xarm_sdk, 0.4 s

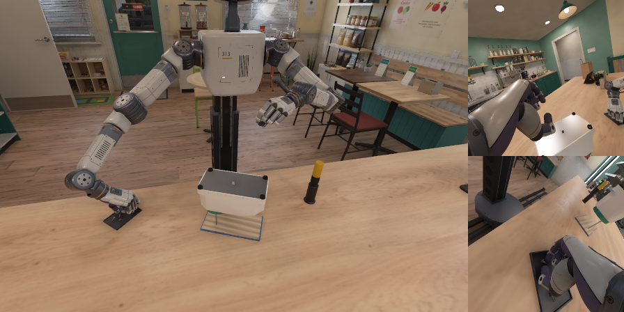R 472 -515 -1, 0 -1 -100, -9 100 -1, 2, tips 17 35 107, 18 60 108, 6 44 74, -10 40 66, -21 40 59. L 556 -36 365, 14 -69 -71, -65 48 -59, 13, tips 17 -27 106, 17 -67 107, 6 -43 74, -10 -40 66, -22 -39 60. Base. Camera 1192 -284 687, -81 22 -55, 25 97 2
right.set_servo_cartesian([471.9, -515.2, -0.7, -179.7, -0.1, -174.7])
right.set_gripper_position(20)
right.move_thumb(17.3, 34.5, 106.7)
right.move_index(18.1, 59.7, 108.1)
right.move_middle(6.4, 44.0, 74.4)
right.move_ring(-9.7, 40.1, 66.1)
right.move_little(-21.1, 39.6, 59.3)
left.set_servo_cartesian([556.3, -36.5, 365.1, -139.9, -22.7, -144.3])
left.set_gripper_position(114)
left.move_thumb(17.4, -27.4, 106.3)
left.move_index(17.2, -67.1, 107.4)
left.move_middle(6.0, -43.4, 74.2)
left.move_ring(-9.8, -40.0, 65.9)
left.move_little(-21.6, -38.6, 59.8)
base.move(0.0, 0.0, 0.0)

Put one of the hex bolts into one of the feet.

right.set_servo_cartesian([472.0, -514.9, -5.9, -179.6, -0.1, -174.7])
right.set_gripper_position(30)
right.move_thumb(17.0, 33.8, 106.0)
right.move_index(17.3, 61.8, 109.5)
right.move_middle(6.3, 44.1, 74.6)
right.move_ring(-9.8, 40.4, 65.7)
right.move_little(-21.0, 39.6, 59.4)
left.set_servo_cartesian([556.6, -36.6, 365.1, -140.0, -22.7, -144.3])
left.set_gripper_position(113)
left.move_thumb(17.3, -27.4, 106.3)
left.move_index(17.0, -66.7, 107.3)
left.move_middle(6.0, -43.7, 73.5)
left.move_ring(-9.9, -40.0, 66.2)
left.move_little(-21.5, -38.6, 59.9)
